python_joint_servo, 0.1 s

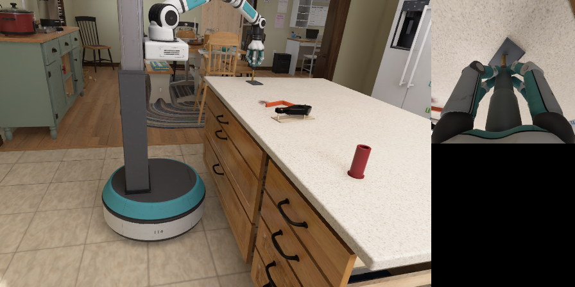R joints -28 59 59 -1 62 38, 679 328 891, 1 -1 -100, 99 -16 1, 24, tips 0 -20 146, 20 -6 145, 12 17 146, -11 16 146, -18 -6 145. Torso joints 680. Base. Camera -59 -1510 1184, 24 88 -41, 97 -24 6
arm.servo_j([-0.490, 1.024, 1.029, -0.014, 1.088, 0.661])
arm.gripper.move(0.024)
arm.move_thumb(0.000, -0.020, 0.146)
arm.move_index(0.020, -0.006, 0.145)
arm.move_middle(0.012, 0.017, 0.146)
arm.move_ring(-0.011, 0.016, 0.146)
arm.move_little(-0.018, -0.006, 0.145)
torso.move(0.680)
base.move(0.000, 0.000, 0.000)

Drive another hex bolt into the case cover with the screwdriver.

arm.servo_j([-0.489, 1.027, 1.025, -0.014, 1.088, 0.669])
arm.gripper.move(0.010)
arm.move_thumb(0.001, 0.006, 0.129)
arm.move_index(-0.019, 0.012, 0.107)
arm.move_middle(-0.012, -0.019, 0.111)
arm.move_ring(0.016, -0.016, 0.110)
arm.move_little(0.018, 0.005, 0.116)
